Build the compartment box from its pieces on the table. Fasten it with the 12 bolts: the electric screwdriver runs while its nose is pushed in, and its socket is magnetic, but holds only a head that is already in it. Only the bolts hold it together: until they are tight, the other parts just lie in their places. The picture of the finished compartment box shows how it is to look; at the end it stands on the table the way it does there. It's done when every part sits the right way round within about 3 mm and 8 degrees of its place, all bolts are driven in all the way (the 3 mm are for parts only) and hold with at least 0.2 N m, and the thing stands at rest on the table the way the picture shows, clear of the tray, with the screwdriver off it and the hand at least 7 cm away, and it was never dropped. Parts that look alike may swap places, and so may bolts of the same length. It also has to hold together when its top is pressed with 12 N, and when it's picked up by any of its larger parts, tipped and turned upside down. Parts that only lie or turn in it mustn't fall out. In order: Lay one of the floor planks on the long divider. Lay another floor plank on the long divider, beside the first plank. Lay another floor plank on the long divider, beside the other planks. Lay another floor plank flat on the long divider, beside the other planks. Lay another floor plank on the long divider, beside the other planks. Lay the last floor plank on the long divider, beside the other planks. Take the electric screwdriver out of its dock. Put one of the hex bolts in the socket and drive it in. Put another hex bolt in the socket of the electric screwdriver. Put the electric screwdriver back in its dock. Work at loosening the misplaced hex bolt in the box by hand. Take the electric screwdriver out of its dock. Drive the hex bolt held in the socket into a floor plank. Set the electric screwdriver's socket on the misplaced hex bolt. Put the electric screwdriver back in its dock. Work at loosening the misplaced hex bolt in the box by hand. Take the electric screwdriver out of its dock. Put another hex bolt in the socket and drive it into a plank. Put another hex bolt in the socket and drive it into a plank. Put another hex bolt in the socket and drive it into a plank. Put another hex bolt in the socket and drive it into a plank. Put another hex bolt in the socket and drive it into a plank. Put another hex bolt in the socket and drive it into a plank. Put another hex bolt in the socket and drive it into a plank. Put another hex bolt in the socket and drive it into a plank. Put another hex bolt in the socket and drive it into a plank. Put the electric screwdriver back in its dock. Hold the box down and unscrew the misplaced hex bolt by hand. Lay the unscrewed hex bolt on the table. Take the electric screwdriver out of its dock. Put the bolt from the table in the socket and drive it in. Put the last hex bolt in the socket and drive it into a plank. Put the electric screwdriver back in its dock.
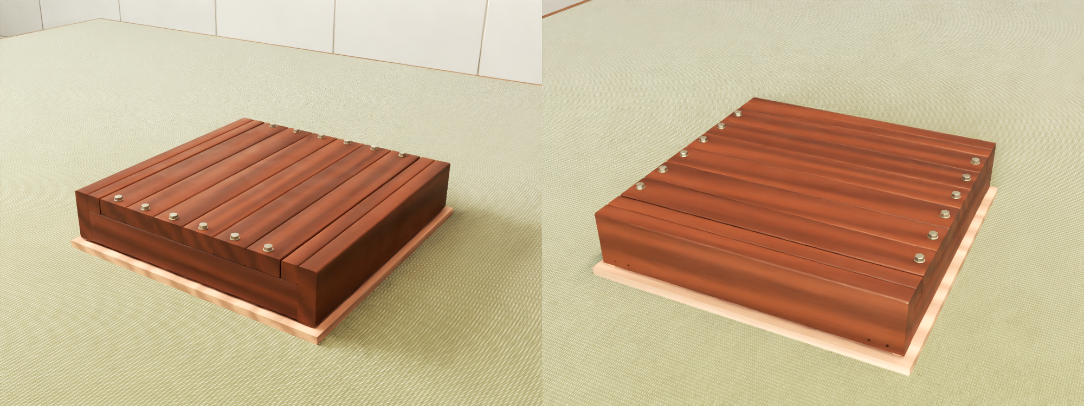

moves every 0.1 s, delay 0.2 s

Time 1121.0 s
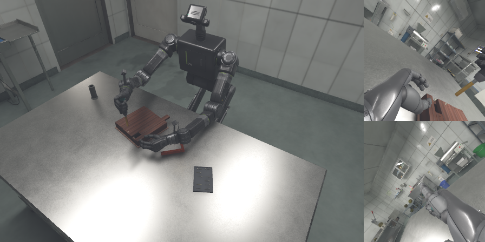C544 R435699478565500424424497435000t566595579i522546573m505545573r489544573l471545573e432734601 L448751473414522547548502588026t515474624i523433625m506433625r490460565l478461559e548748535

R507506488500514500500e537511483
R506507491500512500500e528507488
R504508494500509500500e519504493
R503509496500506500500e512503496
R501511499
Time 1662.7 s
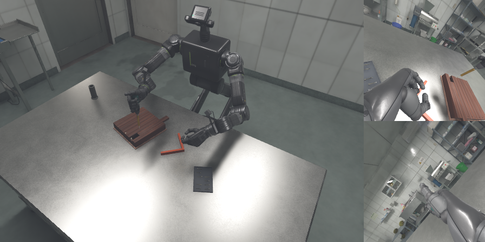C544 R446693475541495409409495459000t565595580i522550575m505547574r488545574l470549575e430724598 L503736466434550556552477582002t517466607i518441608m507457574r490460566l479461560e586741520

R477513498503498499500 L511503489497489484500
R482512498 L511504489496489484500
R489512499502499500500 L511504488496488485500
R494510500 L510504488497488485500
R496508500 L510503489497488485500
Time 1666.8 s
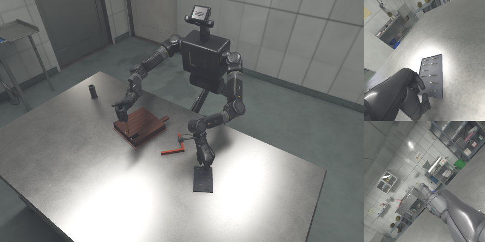C544 R431706472544499410410499456000t565595580i522549574m505547574r488545574l470549575e427722602 L527763439497600505453494588002t517466607i518441608m507457574r490460566l479461560e573727511

Rm500500497
hold
hold
hold
hold
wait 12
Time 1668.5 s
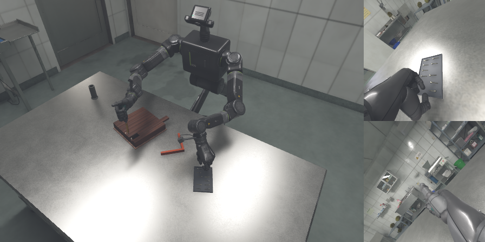C544 R431706472544499410410499456000t565595580i522549574m505547574r488545574l470549575e427722602 L527763439497600505453494588002t517466607i518441608m507457574r490460566l479461560e573727511

hold
hold
hold
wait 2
R499500501
R498501502
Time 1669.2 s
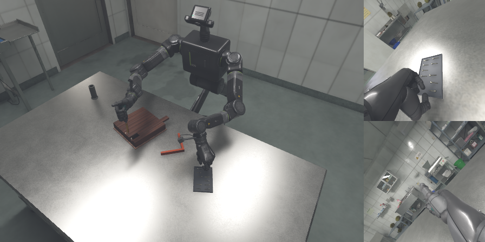C544 R431706472544499410410499456000t565595580i522549574m505547574r488545574l470549575e427722602 L527763439497600505453494588002t517466607i518441608m507457574r490460566l479461560e573727511

R499502502
R500501502
hold
hold
R500498501
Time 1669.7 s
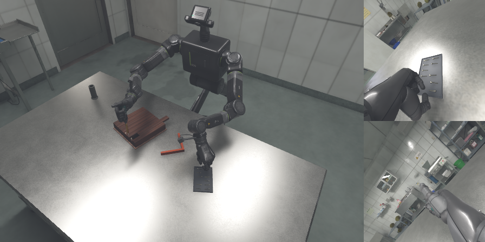C544 R430707472544500410410499456000t565595580i522549574m505547574r488545574l470549575e427723602 L527763439498600505453494588002t517466607i518441608m507457574r490460566l479461560e573727511

hold
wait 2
R500500502
R500502501
R500502501
hold
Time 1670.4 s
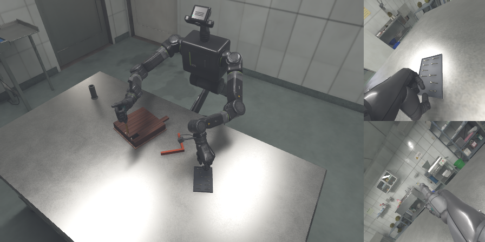C544 R430707472544499410410499456000t565595580i522549574m505547574r488545574l470549575e427723602 L527763439497600505453494588002t517466607i518441608m507457574r490460566l479461560e573727511

hold
hold
hold
hold
hold
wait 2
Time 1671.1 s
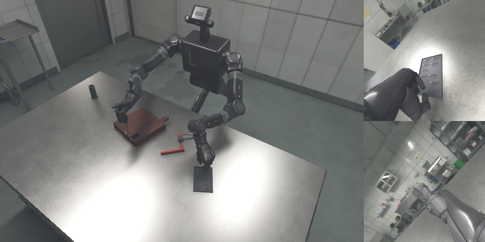C544 R430708472544500410410499456000t565595580i522549574m505547574r488545574l470549575e427724602 L527763439497600505453494588002t517466607i518441608m507457574r490460566l479461560e573727511

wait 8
R501500502
R501501502
R500503501
R500503501
R500503502
R500501502
R500500501
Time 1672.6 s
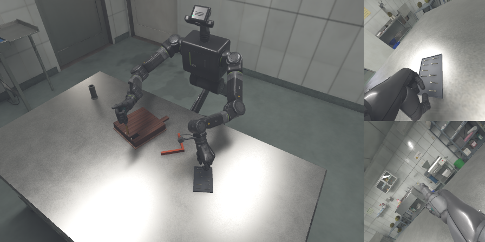C544 R430710472544499410410499456000t565595580i522549574m505547574r488545574l470549575e428725602 L527763439497600505453494588002t517466607i518441608m507457574r490460566l479461560e573727511

R500500501
R500500501
R500500501
hold
hold
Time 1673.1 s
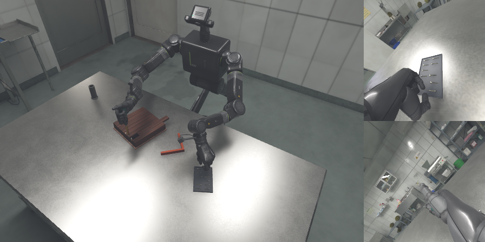C544 R430711472544500410410499456000t565595580i522549574m505547574r488545574l470549575e428726602 L527763439497600505453494588002t517466607i518441608m507457574r490460566l479461560e573727511

Rl500500499
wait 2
R500500502
R500503501
R500504501
R500505501
R500505501
hold
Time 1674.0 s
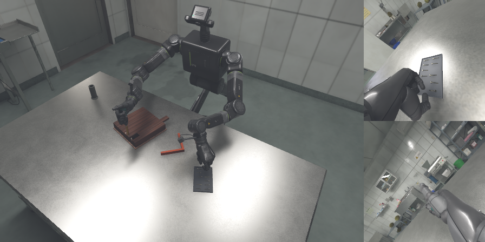C544 R430711472545500410410498455000t565595580i522549574m505547574r488545573l470550575e429726602 L527763439497600505453494588002t517466607i518441608m507457574r490460566l479461560e573727512

hold
hold
hold
R499504501e510514498
R499505501
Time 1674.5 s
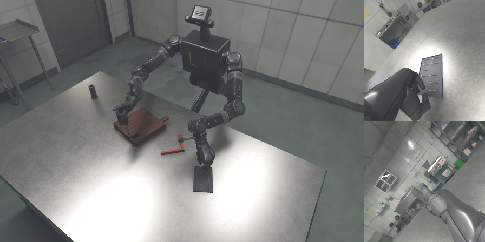C544 R431712472545501411411498455000t565595580i522549574m505547574r488545574l470550575e429726602 L527763439497600505453494588002t517466607i518441608m507457574r490460566l479461560e573727511

hold
R499505501
hold
R499506502
hold
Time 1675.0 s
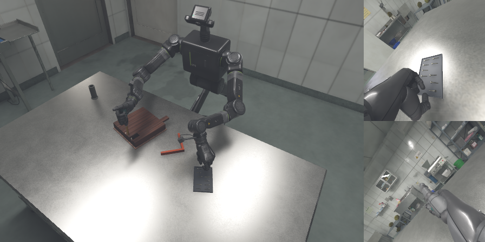C544 R431712471545501411411498455000t565595580i522549574m505547574r488545573l470550575e430729601 L527763439497600505453494588002t517466607i518441608m507457574r490460566l479461560e573727511

R499506501
R499506501
R499507501
hold
hold
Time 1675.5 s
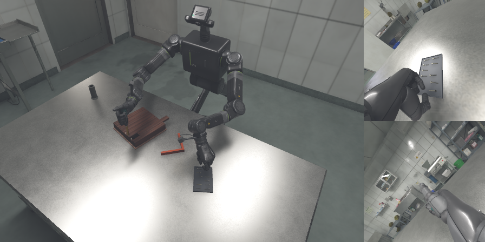C544 R431713471545501411411498455000t565595580i522549574m505547574r488545573l470550575e431729601 L527763439497600505453494588002t517466607i518441608m507457574r490460566l479461560e573727511

hold
R499507502
hold
hold
R498507501
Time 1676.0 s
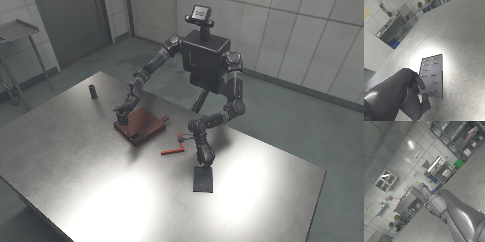C544 R431713471545501411411498455000t565595580i522549574m505547574r488545574l470550575e431729601 L527763439497600505453494588002t517466607i518441608m507457574r490460566l479461560e573727511

hold
hold
hold
hold
R499507502
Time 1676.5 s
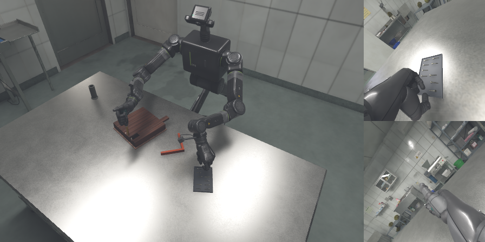C544 R431713471545501411411498455000t565595580i522549574m505547574r488545574l470550575e431729601 L527763439497600505453494588002t517466607i518441608m507457574r490460566l479461560e573727511

hold
hold
R498507501
hold
hold
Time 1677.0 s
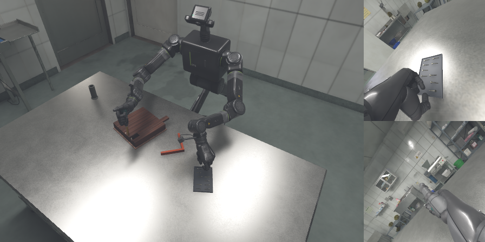C544 R431713472545501411411498455000t565595580i522549574m505547574r488545574l470550575e431729602 L527763439497600505453494588002t517466607i518441608m507457574r490460566l479461560e573727511

R499507501
hold
R499507502
hold
hold
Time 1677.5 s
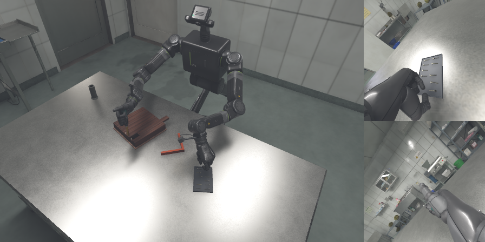C544 R431713471545501411411498455000t565595580i522549574m505547574r488545573l470550575e431729601 L527763439497600505453494588002t517466607i518441608m507457574r490460566l479461560e573727511

R498508501
hold
hold
hold
hold
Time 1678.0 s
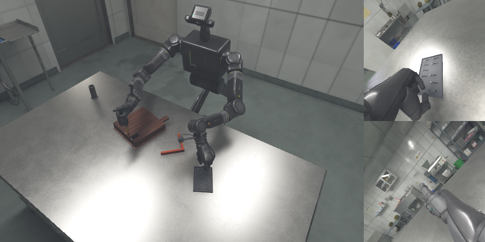C544 R431714471545501411411498455000t565595580i522549574m505547574r488545574l470550575e431729601 L527763439497600505453494588002t517466607i518441608m507457574r490460566l479461560e573727511

hold
hold
hold
hold
R499507502
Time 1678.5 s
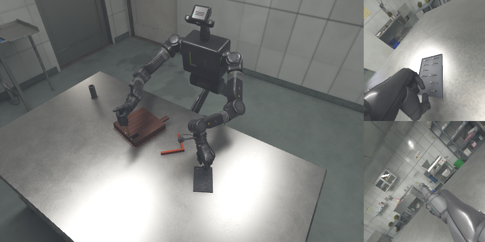C544 R431714471545501411411498455000t565595580i522549574m505547574r488545574l470550575e431729601 L527763439497600505453494588002t517466607i518441608m507457574r490460566l479461560e573727511

hold
hold
hold
R498508501i500500497m500500497r500500497
hold
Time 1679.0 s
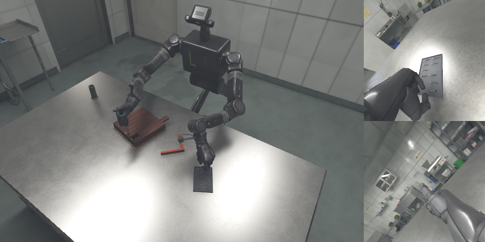C544 R431714472545501411411498455000t565595580i522548574m505546574r488544573l470550575e431730602 L527763439497600505453494588002t517466607i518441608m507457574r490460566l479461560e573727511

hold
hold
hold
L499499501
hold
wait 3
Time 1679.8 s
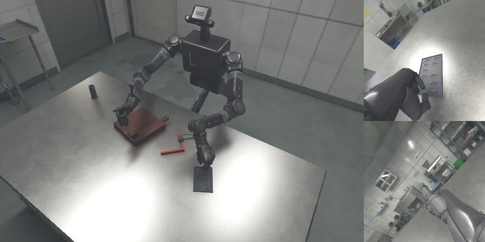C544 R431714471545501411411498455000t566595580i522548574m505546574r488544573l470550575e431730601 L527763439497600505453494588002t517466607i518441608m507457574r490460566l479461560e573727512

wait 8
L498500500
L494503498
L492505496500501500500
L494507498
L497509500
L500509501
L500506501
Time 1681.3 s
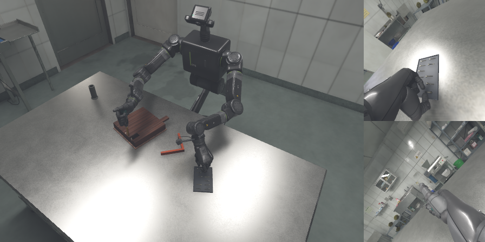C544 R431714471545501411411498455000t566595580i522548574m505546574r488544573l470550575e431730601 L525766438497600505453494588002t517466607i518441608m507457574r490460566l479461560e570726512

L500503501
hold
L500501500
L500502500
hold
L500501501t501501501
hold
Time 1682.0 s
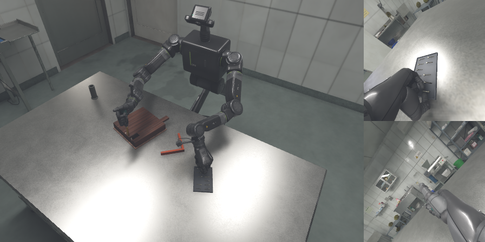C544 R431714472545501411411498455000t566595580i522548574m505546574r488544573l470550575e431730601 L525768437497600505453494588002t517465606i518441608m507457574r490460566l479461560e570728512

hold
hold
L500501500
L501501499t501502502
L501501498
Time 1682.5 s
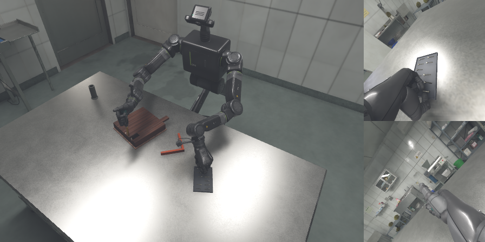C544 R431714472545501411411498455000t566595580i522548574m505546574r488544573l470550575e431730601 L525768437497600505453494588002t517465606i518441608m507457574r490460566l479461560e570728512

L502501498
L502501498
hold
L501501499t500500501
hold
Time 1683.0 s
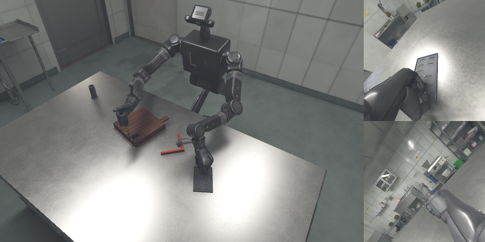C544 R431714472545501411411498455000t566595580i522548574m505546574r488544573l470550575e431730601 L525768436497600505453494588003t518467607i518441608m507457574r490460566l479461560e570727512

hold
Lt499499500
hold
Lt499500499
hold
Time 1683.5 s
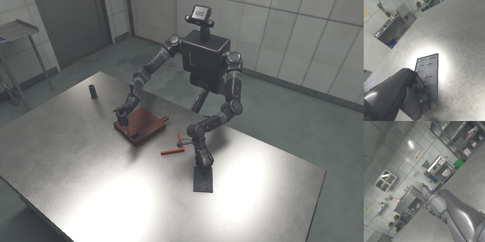C544 R431714471545501411411498455000t566595580i522548574m505546574r488544573l470550575e431730601 L525768436497600505453494588003t518466607i518441608m507457574r490460566l479461560e570727512

Lt499498499i500503500
Lt500496500i500505500
hold
Lt500497500i500505500
Lt500498500i500504500
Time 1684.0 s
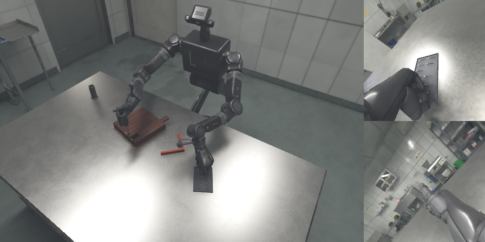C544 R431714471545501411411498455000t566595580i522548574m505546574r488544573l470550575e431730601 L526768436497600505453494588000t517464606i519443608m507457574r490460566l479461560e570727512

hold
Lt500501500i500500501
Lt500499499i500502499l500500499
Lt501495497i501505497m500500497r500500497l500500497
Lt501494497i501506497l501500497
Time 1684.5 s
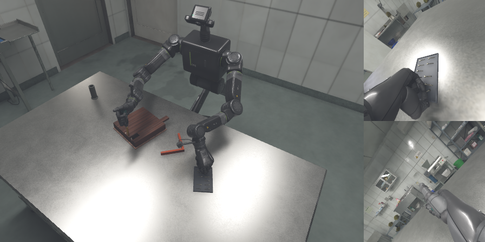C544 R431714471545501411411498455000t566595580i522548574m505546574r488544573l470550575e431730601 L526768436497600505453494588000t517461607i519447608m507457574r490460566l479461560e570727512

L500498501i501505497m500500497r500500497
L500497501t501495497i501503499m500500497r500500497l501499497
L500494501t501496498m500500497
L500491501m500500497r500500497l500500498
L500491501i500503499m500500497r500500497l500500498
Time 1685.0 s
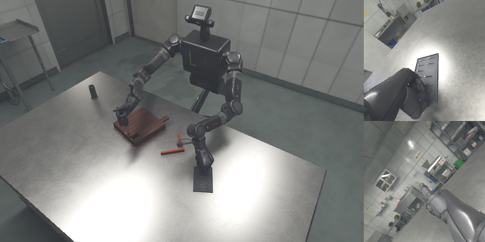C544 R431714471545501411411498455000t566595580i522548574m505546574r488544573l470550575e431730601 L526768436497600505453494588000t517460606i520449607m507457570r490460562l479461556e570727512

L500495501m500500497
Lm500500497r500499498l500499498
Lm500499498
Lr499499499l500499499
Lr499498499
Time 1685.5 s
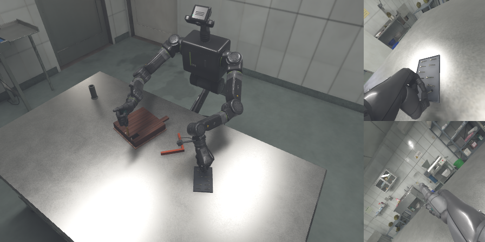C544 R431714471545501411411498455000t566595580i522548574m505546574r488544573l470550575e431730601 L526765436497600505453494588000t518460606i520450607m507457565r491460558l479460553e570726512

hold
hold
hold
hold
hold
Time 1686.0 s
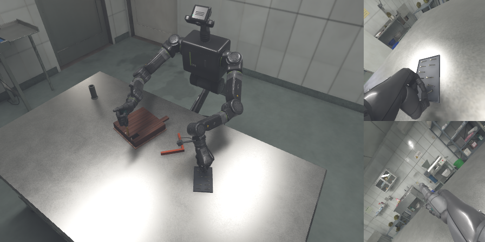C544 R431714471545501411411498455000t566595580i522548574m505546574r488544573l470550575e431730601 L526765436497600505453494588000t518460606i520450607m507456564r490458557l478459552e570726512

hold
hold
hold
hold
hold
